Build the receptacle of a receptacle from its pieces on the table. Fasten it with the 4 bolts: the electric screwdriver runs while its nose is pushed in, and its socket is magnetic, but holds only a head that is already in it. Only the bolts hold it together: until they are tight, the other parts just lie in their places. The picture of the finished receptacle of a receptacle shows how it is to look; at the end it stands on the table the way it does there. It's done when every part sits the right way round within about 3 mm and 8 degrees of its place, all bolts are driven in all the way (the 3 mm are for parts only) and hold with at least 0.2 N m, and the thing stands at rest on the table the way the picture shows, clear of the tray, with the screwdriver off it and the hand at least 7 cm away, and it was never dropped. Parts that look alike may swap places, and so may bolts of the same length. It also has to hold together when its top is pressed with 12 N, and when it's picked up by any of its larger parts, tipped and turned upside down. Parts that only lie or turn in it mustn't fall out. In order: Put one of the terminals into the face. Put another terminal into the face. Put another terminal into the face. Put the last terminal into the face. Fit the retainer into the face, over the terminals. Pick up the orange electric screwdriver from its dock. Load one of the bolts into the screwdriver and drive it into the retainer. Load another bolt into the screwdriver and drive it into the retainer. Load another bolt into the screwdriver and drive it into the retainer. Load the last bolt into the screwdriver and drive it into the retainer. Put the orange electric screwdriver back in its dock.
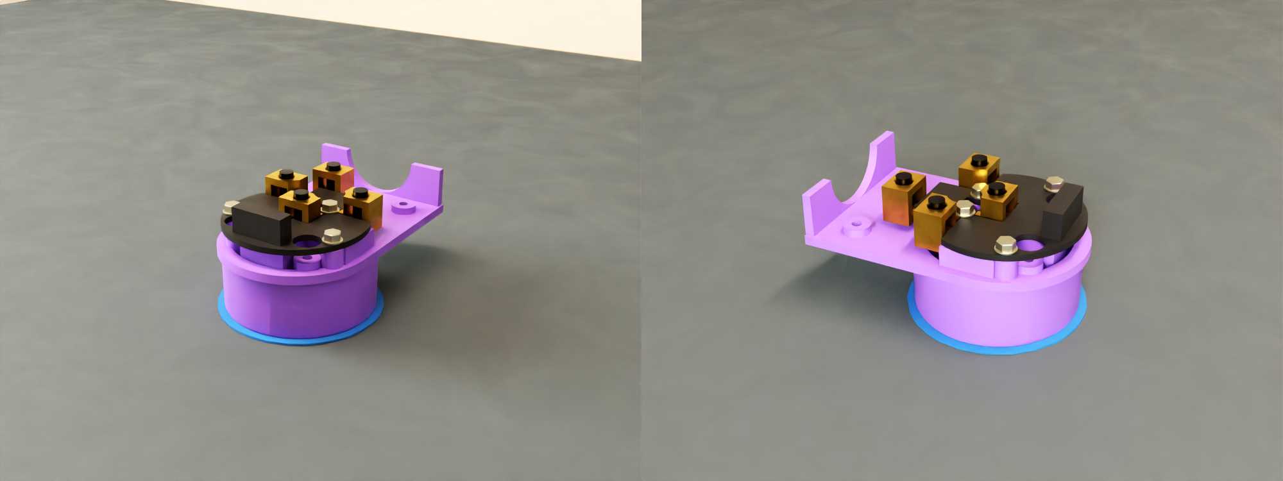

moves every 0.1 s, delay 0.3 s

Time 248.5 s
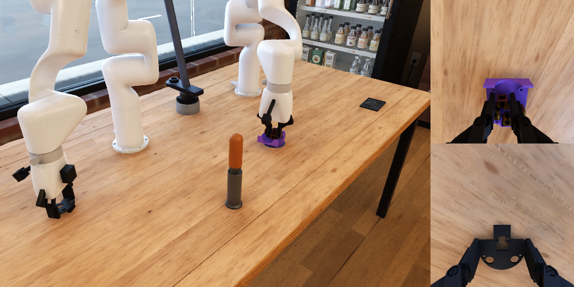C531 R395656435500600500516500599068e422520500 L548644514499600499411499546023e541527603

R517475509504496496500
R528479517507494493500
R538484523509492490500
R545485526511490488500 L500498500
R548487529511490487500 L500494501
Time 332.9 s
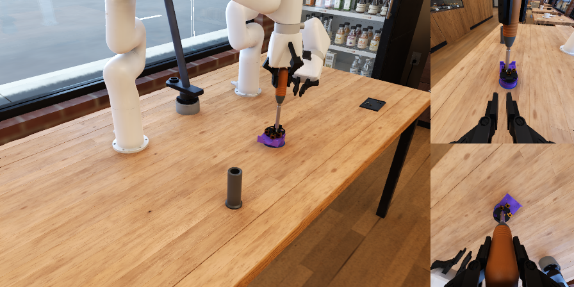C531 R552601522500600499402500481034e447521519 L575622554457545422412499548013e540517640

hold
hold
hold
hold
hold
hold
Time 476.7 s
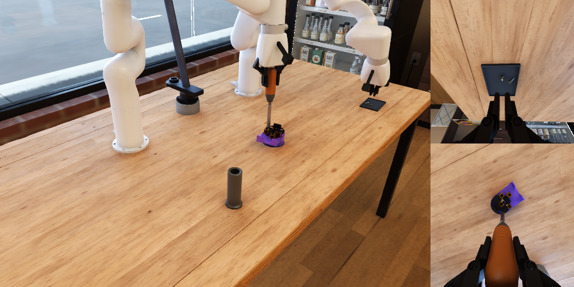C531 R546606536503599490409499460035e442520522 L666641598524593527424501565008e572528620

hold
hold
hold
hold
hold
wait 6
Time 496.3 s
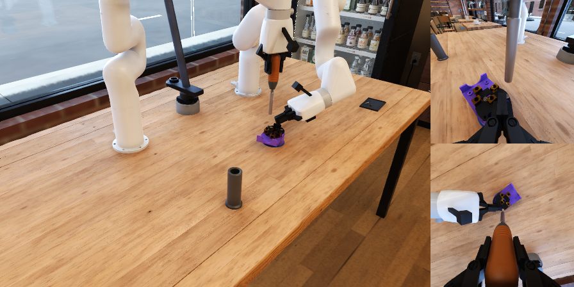C531 R547593533501600498409500459035e441519521 L555640532410534473472500596000e581538611

hold
hold
R500499500501500500500
hold
R500499499
hold
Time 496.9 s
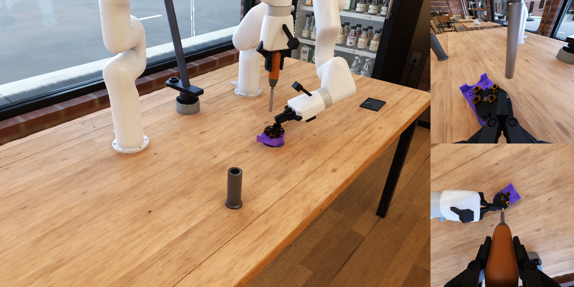C531 R547591533501600498409500459035e441519521 L555640532410534473472500596000e581538611

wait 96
L501501500
L502499500
L506495502
L513489504
L521484506
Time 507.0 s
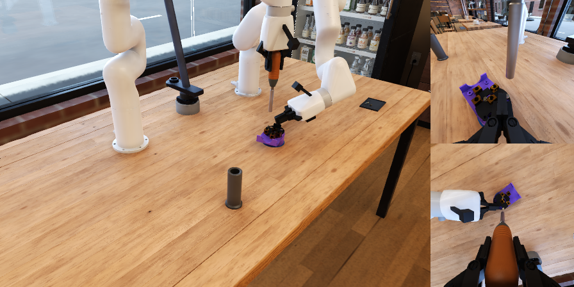C531 R547591533501600499409500459035e441519521 L555640532410534473472500596000e581538611

L529481509
L535481511501500499514
L539484513503500497509
L540490517506500494500
L543496522510500490500
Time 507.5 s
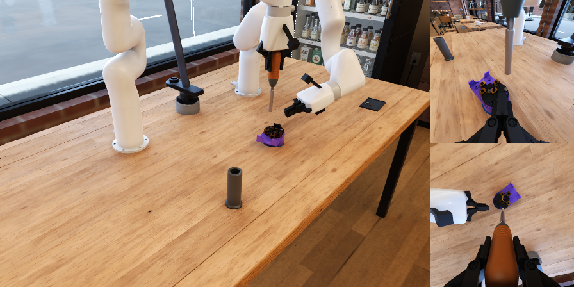C531 R547591533501600499409500459035e441519521 L566633535410535473471500596000e581536615

L547501526514500486500
L544505528516499484500
L546507529516498481500
L546509530516498481500
L547509532516497480500
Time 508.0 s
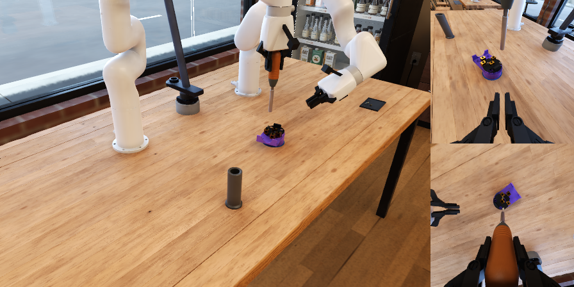C531 R547591533501600499409500459035e441519521 L588630546418554480469489595008e579533619

L547508533515496479500
L546506532514496479500
L545507532514496479500
L546507531513495479500
L549506530513495478500
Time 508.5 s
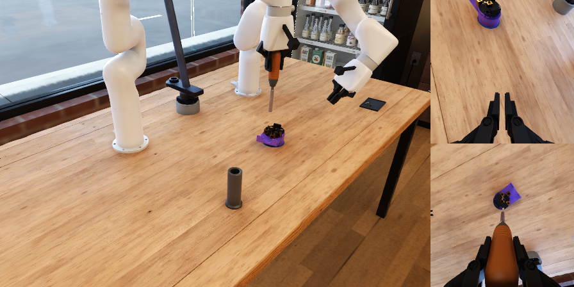C531 R547591533501600499409500459035e441519521 L613634562444582494457477587008e574529621

L550506530512494478500
L546507529511494477500
L544507530510494477500
L544508530509495476500
L544507529508495477500
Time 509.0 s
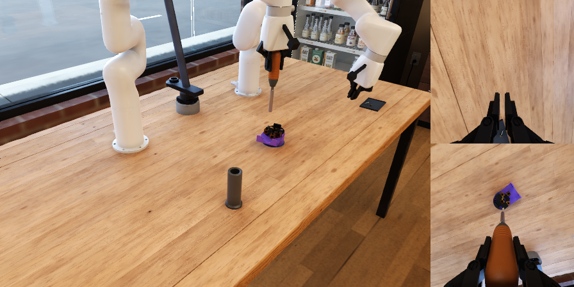C531 R547591533501600499409500459035e441519521 L638637579477597510439478576008e572528622

L542507528507495478500
L536506523505495481500
L525505516503497486500
L514504508502499491500
L506503503
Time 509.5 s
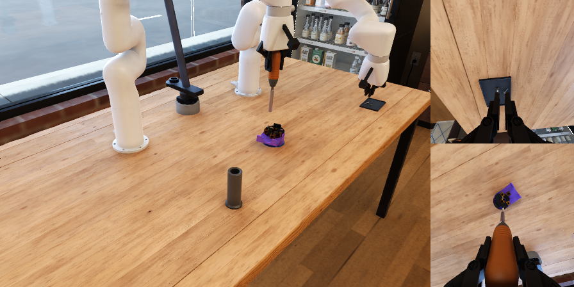C531 R547591533501600499409500459035e441519521 L661640595514596524426494567008e571528622

hold
L500500501
hold
hold
hold
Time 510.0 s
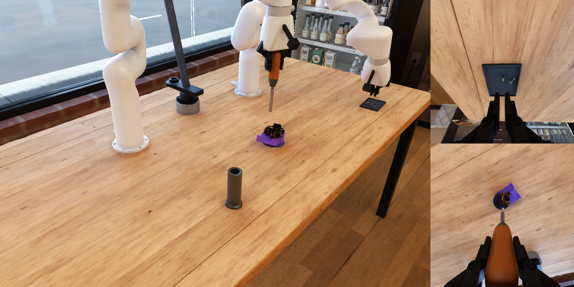C531 R547591533501600499409500459035e441519521 L667641598523593527424500565008e572528621

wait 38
L501503502
L503508504
L505515508501499500500
L506519509
L505519507
L505516506
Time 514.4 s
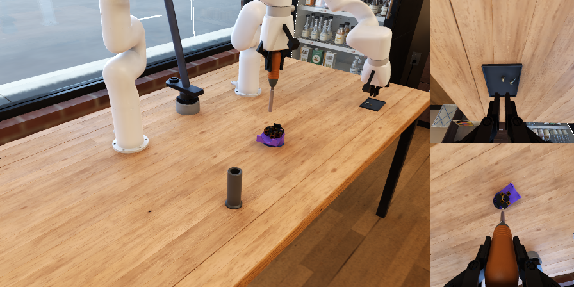C531 R547591533501600499409500459035e441519521 L667642599524593527424500565008e573529620

L503513502
L500511502
L499508500
L500505500
L499503499
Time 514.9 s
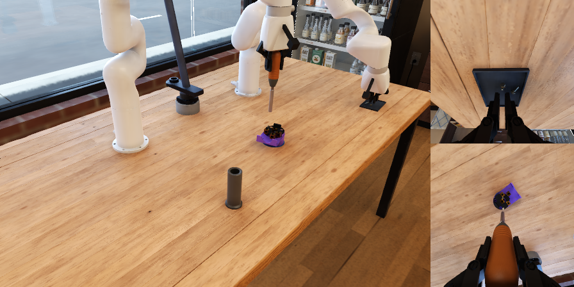C531 R547591533501600499409500459035e441519521 L670651602523593528424500565008e578533619

L500501500
hold
L499501500500500500495
hold
hold
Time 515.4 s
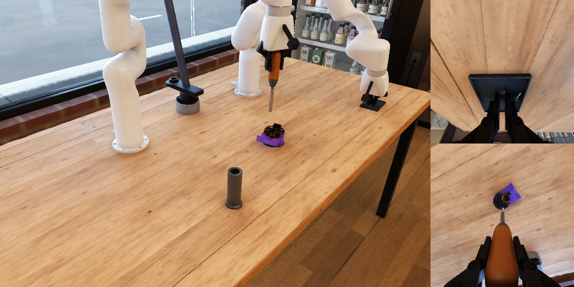C531 R547591533501600499409500459035e441519521 L670654602524593528424500565008e579534618

L500501500500500500494
hold
hold
hold
hold
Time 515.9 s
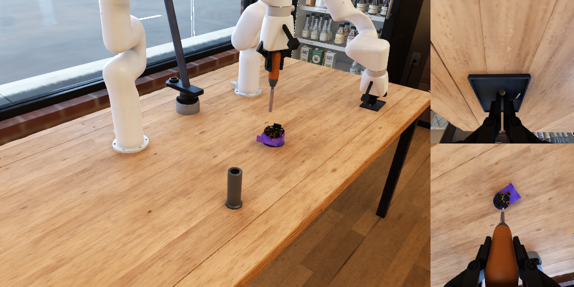C531 R547591533501600499409500459035e441519521 L669654602524593528424500565003e579534618

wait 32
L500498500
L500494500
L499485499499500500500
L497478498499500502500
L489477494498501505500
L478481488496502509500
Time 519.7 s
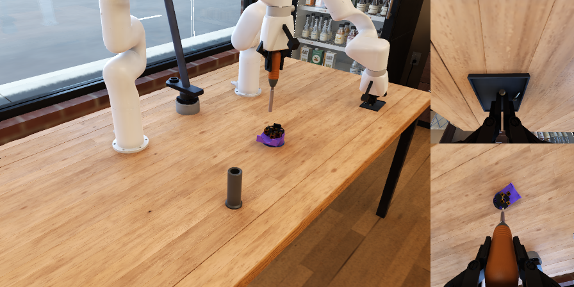C531 R547591533501600499409500459035e441519521 L669653602524593528424500565003e579533618

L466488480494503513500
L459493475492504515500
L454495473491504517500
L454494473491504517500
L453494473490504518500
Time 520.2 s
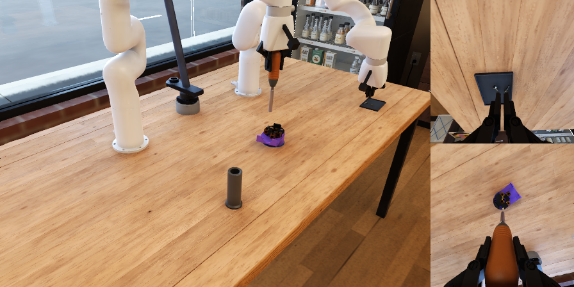C531 R547591533501600499409500459035e441519521 L661643597513597521426496567004e572528623

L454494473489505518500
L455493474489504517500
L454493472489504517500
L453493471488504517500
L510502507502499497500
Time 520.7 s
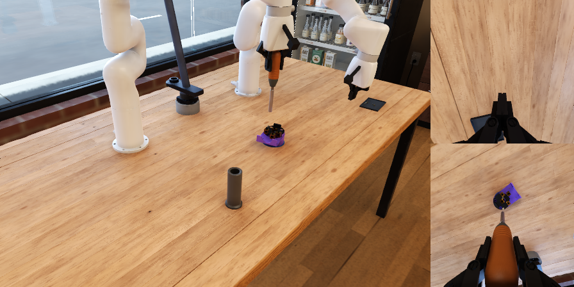C531 R547591533501600499409500459035e441519521 L636640583485599504435487574000e567524626

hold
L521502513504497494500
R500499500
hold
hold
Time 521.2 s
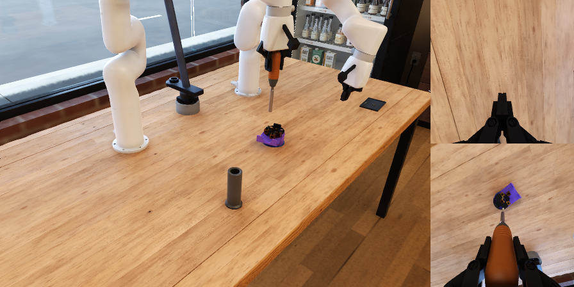C531 R547591533501600499409500459035e441519521 L630639580477597499437486576000e566524627

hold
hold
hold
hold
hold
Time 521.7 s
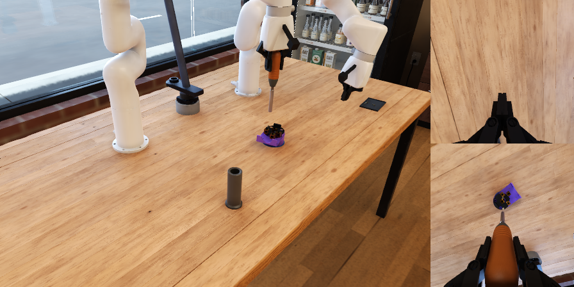C531 R547591533501600499409500459035e441519521 L629639579477597499437486577000e565524626

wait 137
L503500502500499500500
L508500505501496499500
L519500512502490497514
L529500519503485495509
L540501526504480494500
L544502527504478493500
L546503527504477492500
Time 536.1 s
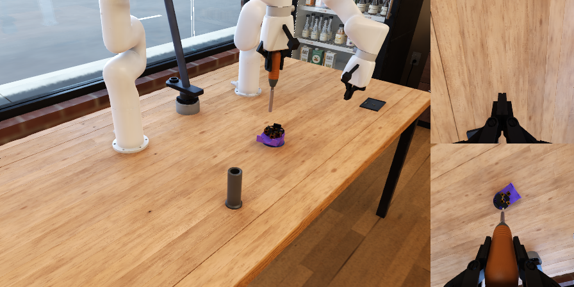C531 R547591533501600499409500459035e441519521 L634639582479598499430486570000e566524626

L548503529503475492500
L544503529502476493500
L541502527502478493500
L533502520501483494500
L524502514501488495500
